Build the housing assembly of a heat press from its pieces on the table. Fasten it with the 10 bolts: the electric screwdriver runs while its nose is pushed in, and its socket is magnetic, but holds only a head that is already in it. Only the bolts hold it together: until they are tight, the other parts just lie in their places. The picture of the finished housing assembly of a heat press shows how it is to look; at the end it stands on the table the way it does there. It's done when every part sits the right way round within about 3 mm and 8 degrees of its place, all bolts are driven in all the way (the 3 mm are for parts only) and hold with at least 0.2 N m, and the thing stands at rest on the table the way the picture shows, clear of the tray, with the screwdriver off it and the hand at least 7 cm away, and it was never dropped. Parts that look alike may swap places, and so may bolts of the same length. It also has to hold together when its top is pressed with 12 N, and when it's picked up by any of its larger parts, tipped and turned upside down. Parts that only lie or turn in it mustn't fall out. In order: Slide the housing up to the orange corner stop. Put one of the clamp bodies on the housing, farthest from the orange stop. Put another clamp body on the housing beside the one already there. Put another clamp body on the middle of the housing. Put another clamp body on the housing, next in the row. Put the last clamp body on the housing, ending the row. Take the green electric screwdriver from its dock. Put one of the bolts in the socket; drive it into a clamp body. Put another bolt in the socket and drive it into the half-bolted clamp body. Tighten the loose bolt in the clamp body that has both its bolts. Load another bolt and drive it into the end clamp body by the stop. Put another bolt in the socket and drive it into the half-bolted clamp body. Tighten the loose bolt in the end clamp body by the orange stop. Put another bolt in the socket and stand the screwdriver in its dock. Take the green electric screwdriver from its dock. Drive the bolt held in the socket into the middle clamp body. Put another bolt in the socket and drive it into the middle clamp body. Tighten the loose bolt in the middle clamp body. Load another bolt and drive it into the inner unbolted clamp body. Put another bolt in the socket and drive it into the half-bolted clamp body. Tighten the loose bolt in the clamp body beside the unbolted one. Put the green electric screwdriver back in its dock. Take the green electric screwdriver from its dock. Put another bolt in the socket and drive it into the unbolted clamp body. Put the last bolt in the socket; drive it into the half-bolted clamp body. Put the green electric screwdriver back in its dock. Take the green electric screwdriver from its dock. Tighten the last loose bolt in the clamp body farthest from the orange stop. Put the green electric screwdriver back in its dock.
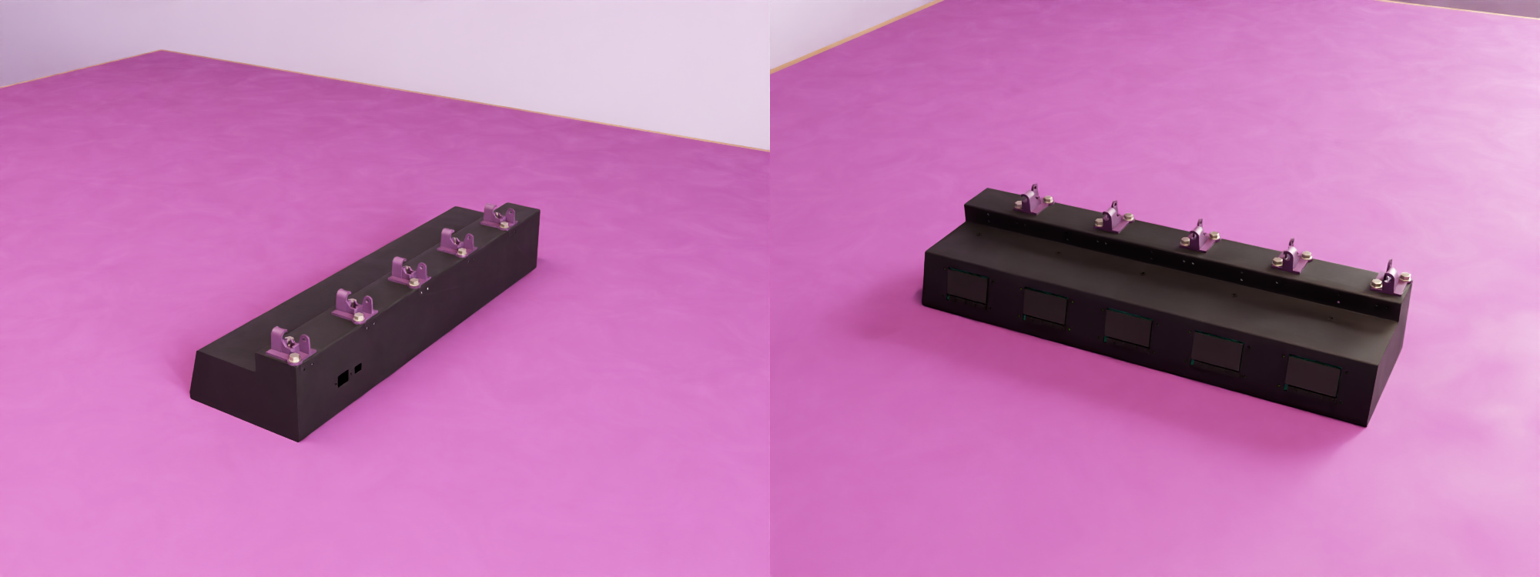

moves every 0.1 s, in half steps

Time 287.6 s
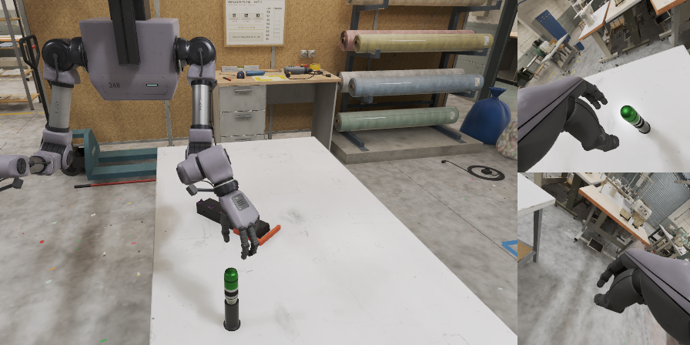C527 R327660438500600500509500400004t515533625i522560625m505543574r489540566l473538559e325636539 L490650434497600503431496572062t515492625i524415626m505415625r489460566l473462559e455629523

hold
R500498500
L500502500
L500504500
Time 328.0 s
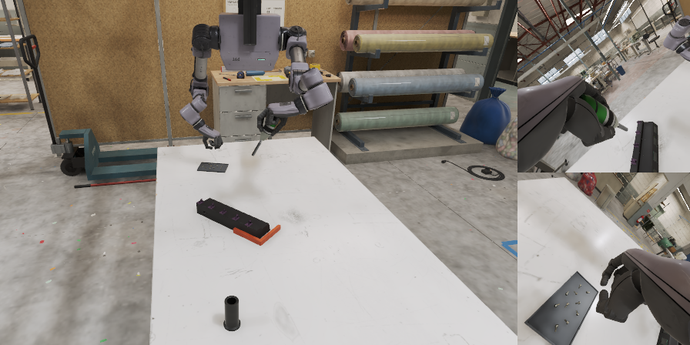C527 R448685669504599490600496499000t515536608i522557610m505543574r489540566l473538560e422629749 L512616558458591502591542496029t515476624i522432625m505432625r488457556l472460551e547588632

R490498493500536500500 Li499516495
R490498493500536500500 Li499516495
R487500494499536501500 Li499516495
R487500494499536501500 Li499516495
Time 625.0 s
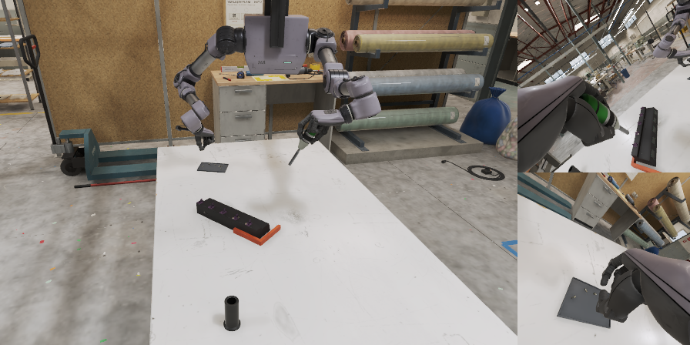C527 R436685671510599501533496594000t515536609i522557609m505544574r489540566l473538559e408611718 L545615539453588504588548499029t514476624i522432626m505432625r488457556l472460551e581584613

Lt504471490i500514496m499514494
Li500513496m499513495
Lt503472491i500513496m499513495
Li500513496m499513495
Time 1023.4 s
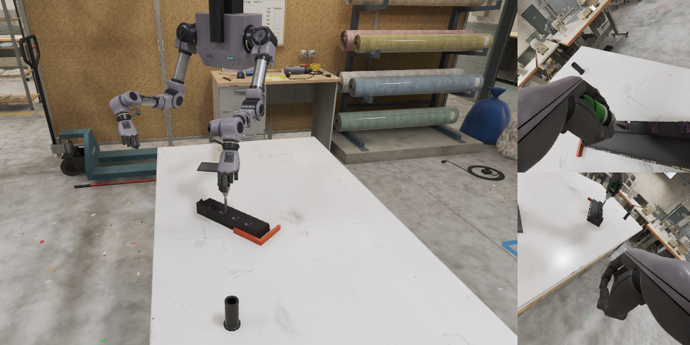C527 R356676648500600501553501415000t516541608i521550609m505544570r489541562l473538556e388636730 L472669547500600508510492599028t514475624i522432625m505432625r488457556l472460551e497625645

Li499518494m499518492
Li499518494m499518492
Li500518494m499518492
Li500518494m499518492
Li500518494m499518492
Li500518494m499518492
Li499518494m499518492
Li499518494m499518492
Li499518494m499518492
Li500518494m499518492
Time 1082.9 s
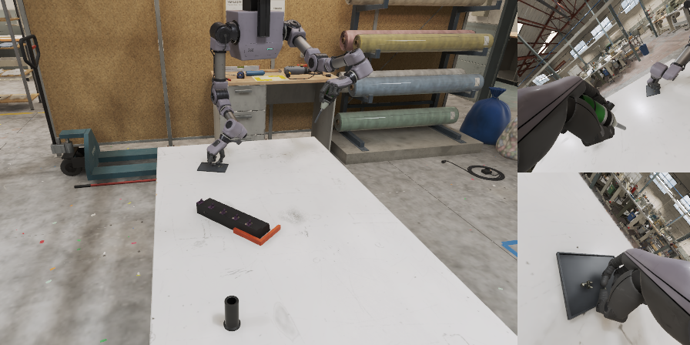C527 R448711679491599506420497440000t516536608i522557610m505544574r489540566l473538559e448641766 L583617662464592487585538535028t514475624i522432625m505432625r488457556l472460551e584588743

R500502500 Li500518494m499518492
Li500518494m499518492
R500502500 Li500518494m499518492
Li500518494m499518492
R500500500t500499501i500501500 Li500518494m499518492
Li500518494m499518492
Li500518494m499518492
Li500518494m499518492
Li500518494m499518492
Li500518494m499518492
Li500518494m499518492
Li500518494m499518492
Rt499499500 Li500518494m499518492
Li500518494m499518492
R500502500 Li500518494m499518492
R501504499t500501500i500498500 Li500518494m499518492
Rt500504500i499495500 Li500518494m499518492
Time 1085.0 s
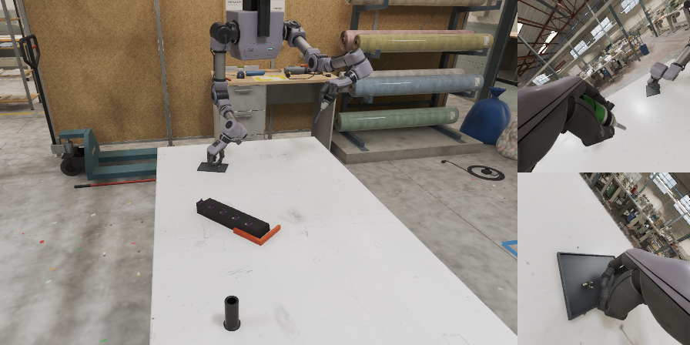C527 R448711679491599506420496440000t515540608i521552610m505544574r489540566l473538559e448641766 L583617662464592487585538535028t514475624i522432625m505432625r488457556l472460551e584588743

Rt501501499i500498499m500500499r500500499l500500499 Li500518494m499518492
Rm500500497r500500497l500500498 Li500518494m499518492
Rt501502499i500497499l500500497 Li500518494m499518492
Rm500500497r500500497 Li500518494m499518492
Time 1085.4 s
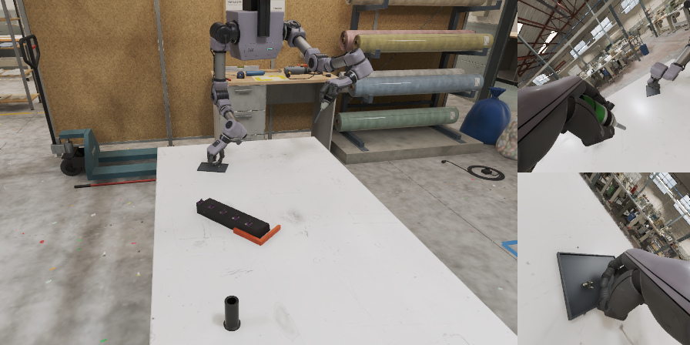C527 R448711679491599506420496440000t515540608i521551609m505544571r489540564l473538557e448641766 L583617662464592487585538535028t514475624i522432625m505432625r488457556l472460551e584588743

Rm500500497r500501498l500500498 Li500518494m499518492
Rr500501498 Li500518494m499518492
Rt501505498i500496498m500500498r500501498l500501498 Li500518494m499518492
R501500501m500500498r500501498 Li500518494m499518492
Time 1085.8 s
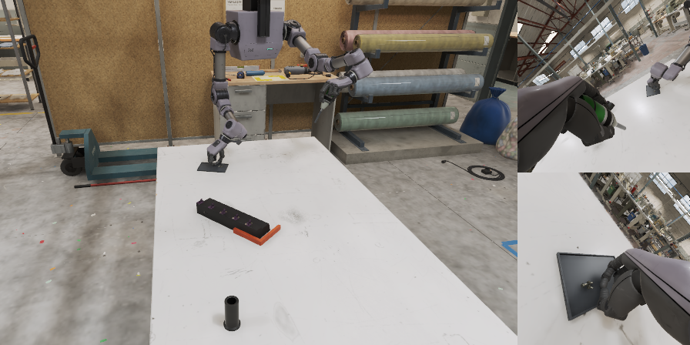C527 R448711679491599506420496440000t515540608i521551610m505544568r489541561l473538555e448641766 L583617662464592487585538535028t514475624i522432625m505432625r488457556l472460551e584588743

R501496501 Li500518494m499518492
R500490500t501504498 Li500518494m499518492
R500482497i500496497r500500499l500500499 Li500518494m499518492
R498478496 Li500518494m499518492
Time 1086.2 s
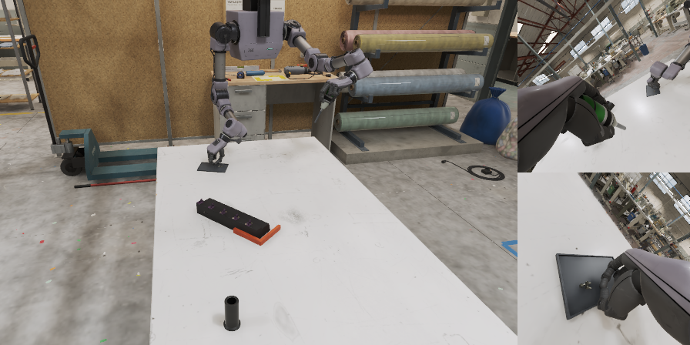C527 R448709679491599506420497440000t515540608i521551610m505544567r488542560l473539554e448641767 L583617662464592487585538535028t514475624i522432625m505432625r488457556l472460551e584588743

R498478496 Li500518494m499518492
R499478499 Li500518494m499518492
R500482500 Li500518494m499518492
R500488500 Li500518494m499518492
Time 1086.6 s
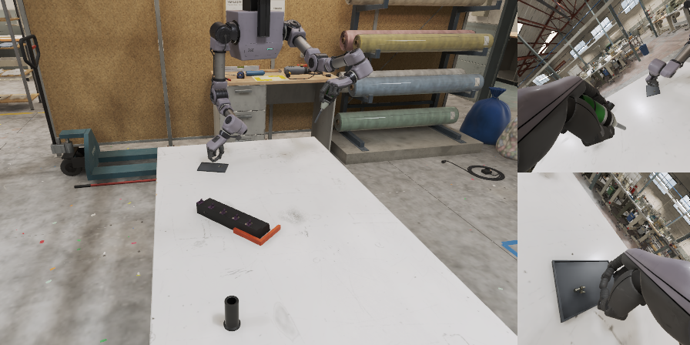C527 R448704679491599506420497440000t515540608i521551610m505544567r488541559l473539553e447641767 L583617662464592487585538535028t514475624i522432625m505432625r488457556l472460551e584588743

R500494500 Li500518494m499518492
Li500518494m499518492
Li500518494m499518492
Li500518494m499518492
Li500518494m499518492
Li500518494m499518492
Li500518494m499518492
Li500518494m499518492
Li500518494m499518492
Li500518494m499518492
Li500518494m499518492
Li500518494m499518492
Li500518494m499518492
Li500518494m499518492
Li500518494m499518492
Li500518494m499518492
Li500518494m499518492
Li500518494m499518492
Li500518494m499518492
Li500518494m499518492
R501490499 Li500518494m499518492
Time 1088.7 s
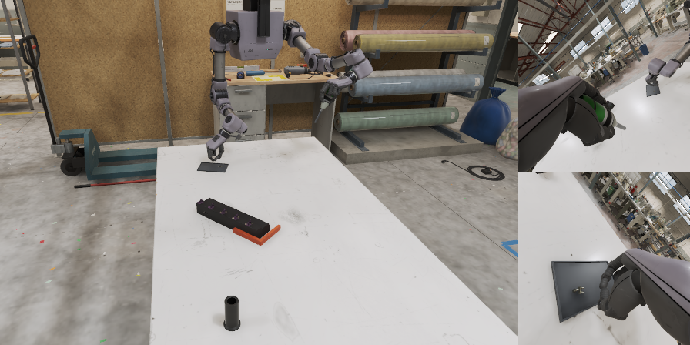C527 R448704679491599506420497440000t515540608i521551610m505544567r488541559l473539553e447641767 L583617662464592487585538535028t514475624i522432625m505432625r488457556l472460551e584588743

R501480499501498499500 Li500518494m499518492
R507472498506494500500 Li500518494m499518492
R514470496510488498500 Li500518494m499518492
R524476495517482496500t502504498 Li500518494m499518492
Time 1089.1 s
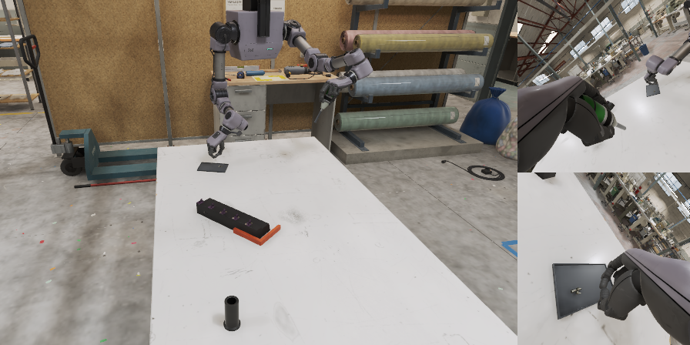C527 R449698679492599509423500437000t515540608i521551610m505544567r488541559l473539553e447641767 L583617662464592487585538535028t514475624i522432625m505432625r488457556l472460551e584588743

R528488493521478495500 Li500518494m499518492
R532494491524474495500 Li500518494m499518492
R532498491524474495500 Li500518494m499518492
R534498493522474493500 Li500518494m499518492
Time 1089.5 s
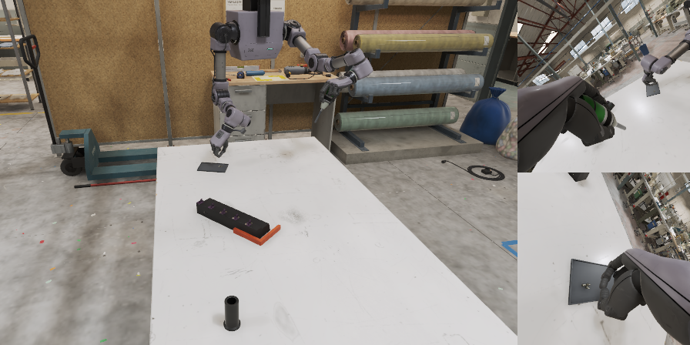C527 R456697678493597524435514425000t515540608i521551610m505544567r488541559l473539553e450641762 L583617662464592487585538535028t514475624i522432625m505432625r488457556l472460551e584588743

R535498491524472492500 Li500518494m499518492
R534498493522470490500 Li500518494m499518492
R534496493521470492500 Li500518494m499518492
R535496494519470490500 Li500518494m499518492
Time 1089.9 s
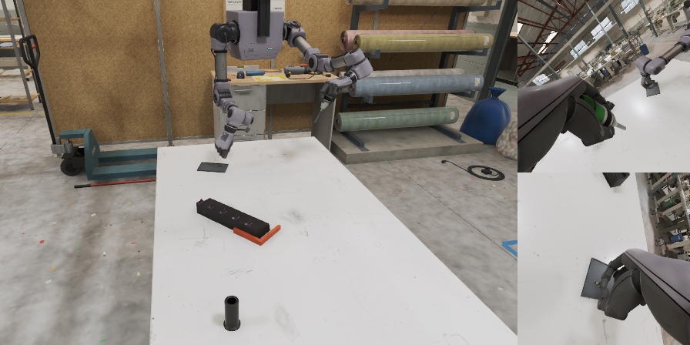C527 R463696677491592538455531416000t515540608i521551610m505544567r488541559l473539553e453641757 L583617662464592487585538535028t514475624i522432625m505432625r488457556l472460551e584588743

R538496494518470489500 Li500518494m499518492
R538496494518468489500 Li500518494m499518492
R537494495517468491500 Li500518494m499518492
R535492494515468489500 Li500518494m499518492
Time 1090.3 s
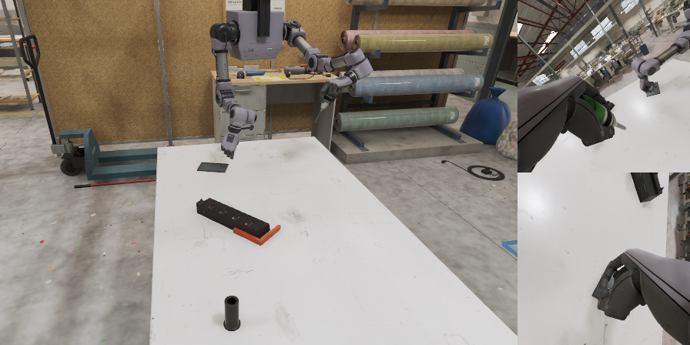C527 R471695676487587548478544413000t515540608i521551610m505544567r488541559l473539553e457640752 L583617662464592487585538535028t514475624i522432625m505432625r488457556l472460551e584588743

R536492492514468488500 Lt504469489i500518494m499518492
R538492491514468488500 Li500518494m499518492
R538494491512468487500 Lt504468489i500518494m499518492
R535494491512468487500 Li499518494m499518492
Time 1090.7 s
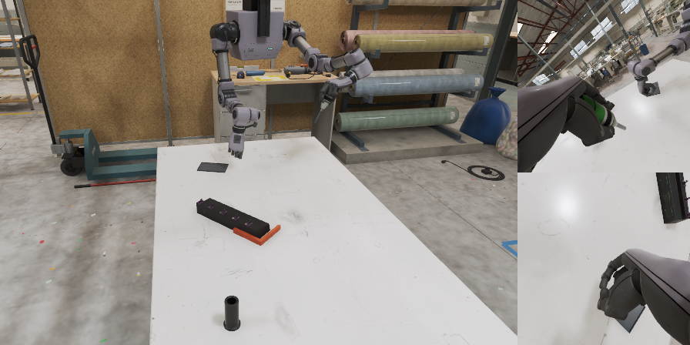C527 R479693675483583553503554416000t515540608i521551610m505544567r488541559l473539553e461639746 L583617662464592487585538535028t515475624i522432625m505432625r488457556l472460551e584588743

R534494493511468485500 Li499518494m499518492
R536492492508468485500 Li499518494m499518492
R535492494508468485500 Li499518494m499518492
R535490494508466485500 Li500518494m499518492
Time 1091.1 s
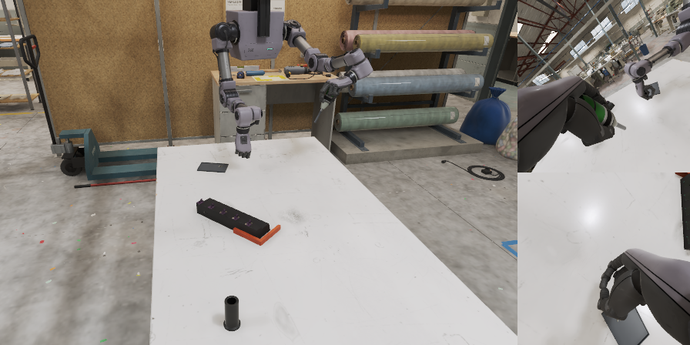C527 R486692673478581554529558424000t515540608i521551610m505544567r488541559l473539553e464637742 L583617662464592487585538535028t515475624i522432625m505432625r488457556l472460551e584588743

R535490494506466484500 Li500518494m499518492
R535490494505468483500 Li500518494m499518492
R534490493503468484500 Li500518494m499518492
R534488493502466483500 Li500518494m499518492
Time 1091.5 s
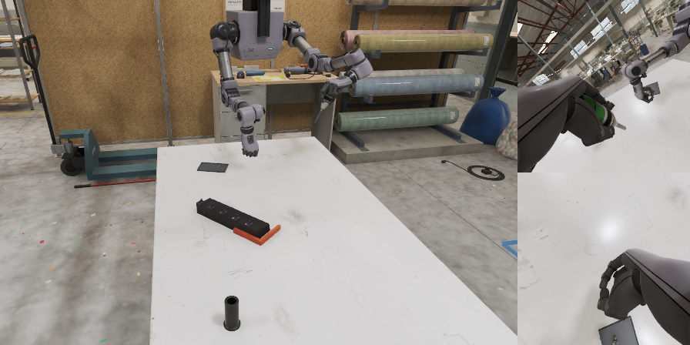C527 R493690672474582551553556437000t515540608i521551610m505544567r488541559l473539553e467636738 L583617662464592487585538535028t515475624i522432625m505432625r488457556l472460551e584588743

R536490492502466483500 Li500518494m499518492
R536490492502468483500 Li500518494m499518492
R535488491500468482500 Li500518494m499518492
R534486493499468480500 Li500518494m499518492
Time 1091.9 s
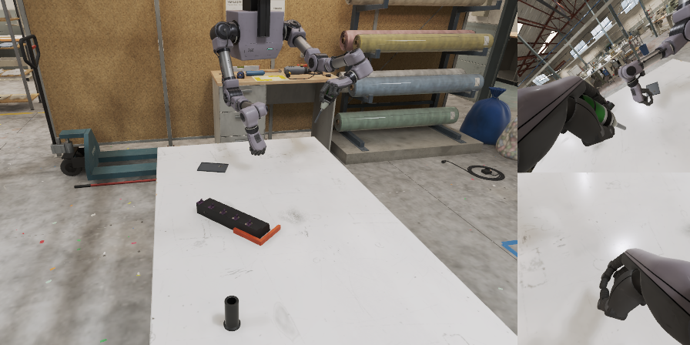C527 R501687670473585545574548454000t515540608i521551610m505544567r488541559l473539553e470633734 L583617662464592487585538535028t515475624i522432625m505432625r488457556l472460551e584588743

R535486491499468480500 Li500518494m499518492
R536486492498470482500 Li500518494m499518492
R538486491496470480500 Li500518494m499518492
R536488492495470479500 Li500518494m499518492
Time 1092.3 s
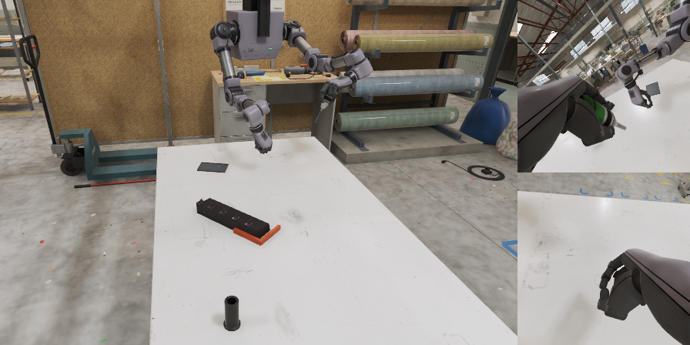C527 R509685668475589537589536472000t515540608i521551610m505544567r488541559l473539553e473631730 L583617662464592487585538535028t515475624i522432625m505432625r488457556l472460551e584588743

R535486491495470479500 Li500518494m499518492
R534484493495470479500 Li500518494m499518492
R534482493492470479500 Lt503468489i500518494m499518492
R532484494490472478500 Li500518494m499518492
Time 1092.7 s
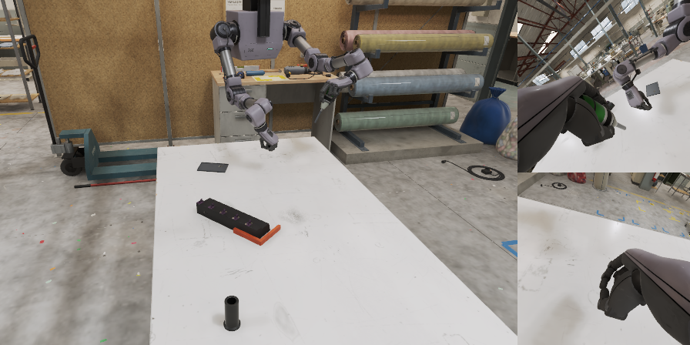C527 R517681666482594527598521493000t515540608i521551610m505544567r488541559l473539553e475629727 L583617662464592487585538535028t515475624i522432625m505432625r488457556l472460551e584588743

R532486494490472478500 Li500518494m499518492
R532486491490472478500 Li500518494m499518492
R535486491490472478500 Li500518494m499518492
R534486493490474478500 Li500518494m499518492
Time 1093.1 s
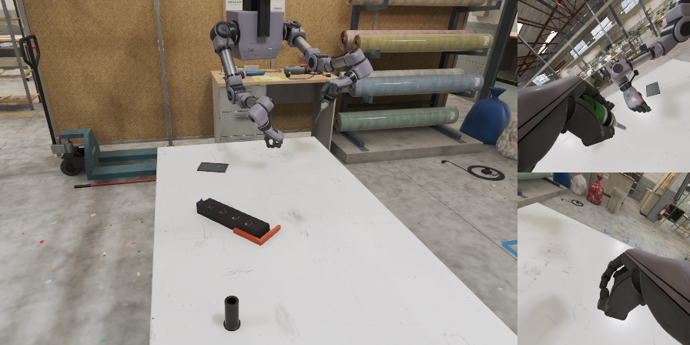C527 R524679664493598518599505513000t515540608i521551610m505544567r488541559l473539553e476627724 L583617662464592487585538535028t514475624i522432625m505432625r488457556l472460551e584588743

R532484494489474477500 Li500518494m499518492
R532484494487474475500 Li500518494m499518492
R532484494486476477500 Li500518494m499518492
R534484493486476477500 Lt503469489i500518494m499518492
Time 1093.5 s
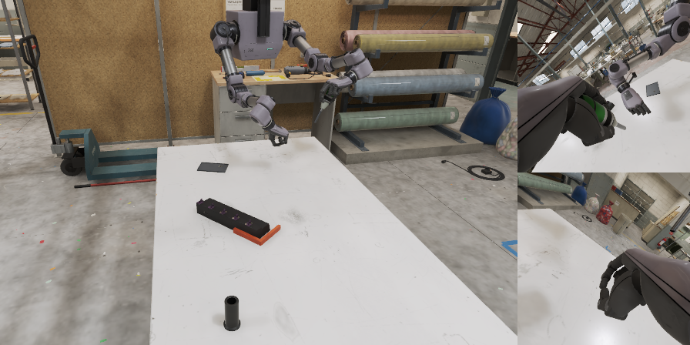C527 R532675663508599508594490533000t515540608i521551610m505544567r488541559l473539553e478625722 L583617662464592487585538535028t514475624i522432625m505432625r488457556l472460551e584588743

R534484493485476475500 Li500518494m499518492
R533484490485476475500 Li500518494m499518492
R535484491485478475500 Lt503468489i499518494m499518492
R535484491483480474500 Li499518494m499518492
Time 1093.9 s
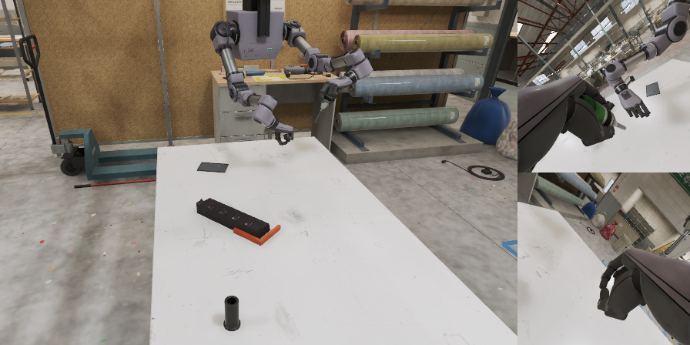C527 R540672661525597500584478550000t515540608i521551610m505544567r488541559l473539553e479623719 L583617662464592487585538535028t514475624i522432625m505432625r488457556l472460551e584588743

R535484494483480474500 Li499518494m499518492
R534482493483480474500 Li500518494m499518492
R533480490483480474500 Li500518494m499518492
R532480491480482474500 Li500518494m499518492
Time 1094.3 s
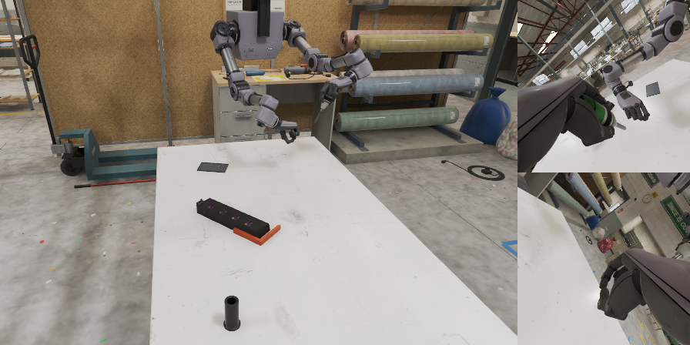C527 R548668659544590493570471566000t515540608i521551610m505544567r488541559l473539553e481620716 L583617662464592487585538535028t514475624i522432625m505432625r488457556l472460551e584588743

R532480494479482473500 Li500518494m499518492
R531482496480484474500 Li500518494m499518492
R529480491480484474500 Li500518494m499518492
R529478489479484473500 Li500518494m499518492
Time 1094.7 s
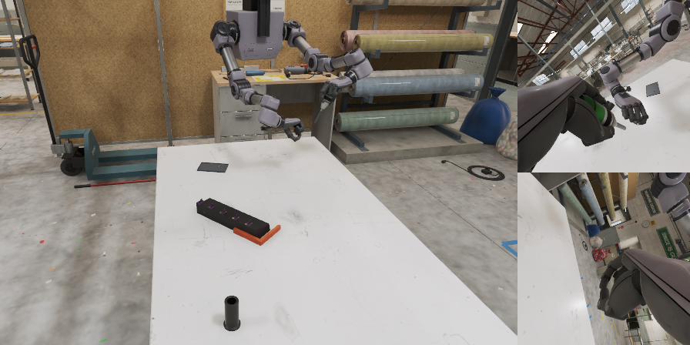C527 R556663657562577487554470578000t515540608i521551610m505544567r488541559l473539553e482618714 L583617662464592487585538535028t514475624i522432625m505432625r488457556l472460551e584588743

R529478491479486473500 Li500518494m499518492
R531476496479488473500 Li500518494m499518492
R534476495480488474500 Li500518494m499518492
R531474496483490477500 Li500518494m499518492
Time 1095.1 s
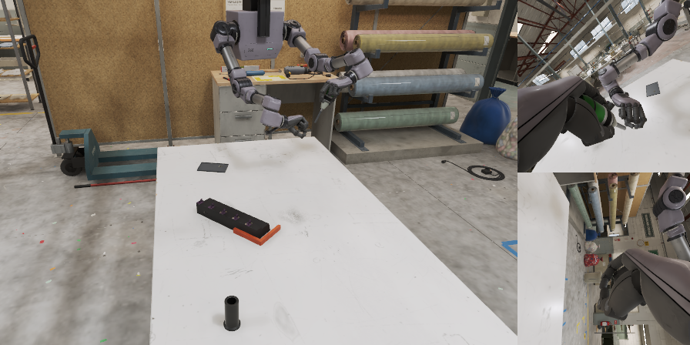C527 R563657656578561483540473588000t515540608i521551610m505544567r488541559l473539553e484614711 L583617662464592487585538535028t514475624i522432625m505432625r488457556l472460551e584588743

R528472496485492481500 Li500518494m499518492
R523470502489496488500 Li500518494m499518492
R520468505495498493500 Li500518494m499518492
R514474505i500495497 Li500518494m499518492
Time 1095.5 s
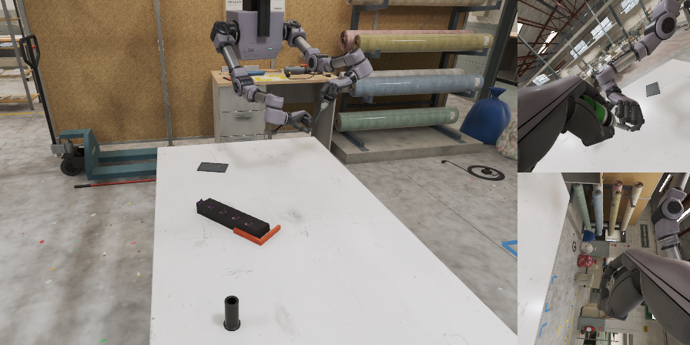C527 R569651656584551482534477591000t515540608i521551610m505544567r488541559l473539553e485613711 L583617662464592487585538535028t514475624i522432625m505432625r488457556l472460551e584588743

R509480502 Li500518494m499518492
R504490501 Li500518494m499518492
Li500518494m499518492
Li500518494m499518492
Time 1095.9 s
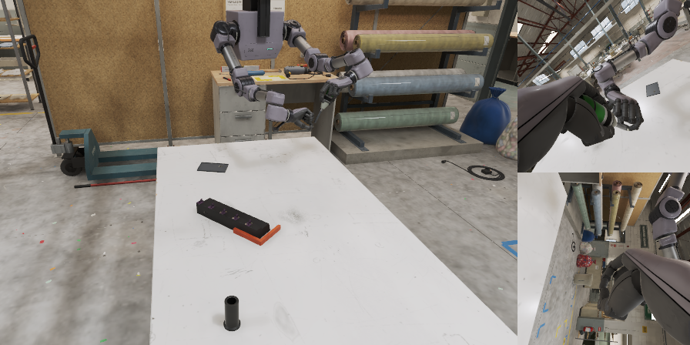C527 R570648656584551482534476591000t515540608i521551610m505544567r488541559l473539553e486613711 L583617662464592487585538535028t514475624i522432625m505432625r488457556l472460551e584588743

Li500518494m499518492
Li500518494m499518492
Li500518494m499518492
Li500518494m499518492
Li500518494m499518492
Li500518494m499518492
Li500518494m499518492
Li500518494m499518492
Li500518494m499518492
Li500518494m499518492
Li500518494m499518492
Li500518494m499518492
Li500518494m499518492
Li500518494m499518492
Li500518494m499518492
Li500518494m499518492
Li500518494m499518492
Li500518494m499518492
Li500518494m499518492
Li500518494m499518492
Li500518494m499518492
Li500518494m499518492
Li500518494m499518492
Rt502503499 Li500518494m499518492
Li500518494m499518492
Li500518494m499518492
Li500518494m499518492
